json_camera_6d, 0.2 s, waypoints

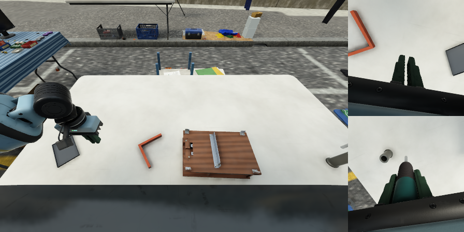R 665 30 373, 0 62 78, -99 -9 7, 33. L -300 91 475, 0 62 78, -100 0 0, 7. Base. Camera 611, 0 -62 -78
{"right": {"position": [0.665, 0.030, 0.373], "rotation": [-0.119, 0.776, -0.620, -0.993, -0.093, 0.074], "gripper": 0.033}, "left": {"position": [-0.300, 0.091, 0.475], "rotation": [-0.003, 0.782, -0.623, -1.000, -0.002, 0.003], "gripper": 0.007}, "base": [0.000, 0.000, 0.000]}

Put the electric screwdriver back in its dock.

{"right": {"position": [0.708, 0.036, 0.372], "rotation": [-0.322, 0.734, -0.597, -0.947, -0.251, 0.202], "gripper": 0.000}, "left": {"position": [-0.300, 0.091, 0.475], "rotation": [-0.003, 0.782, -0.624, -1.000, -0.002, 0.003], "gripper": 0.008}, "base": [0.000, 0.000, 0.000]}
